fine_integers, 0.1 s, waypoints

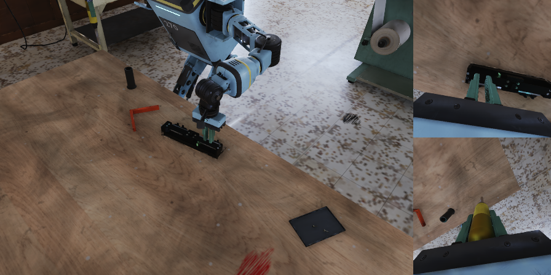R 397 -290 303, 0 0 -100, -35 -94 0, 35. L 487 559 91, 0 0 -100, 20 -98 0, 14. Base. Camera 1103 1125 879, -53 -50 -68, -69 73 1
39727,-28994,30301,-30896,5525,-2,3460,48675,55928,9147,-31244,-3125,-4,1384,0,0,0

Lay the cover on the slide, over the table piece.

39758,-28964,30411,-30932,5600,34,2515,48700,55949,9112,-31225,-3259,8,1384,-10,2516,17
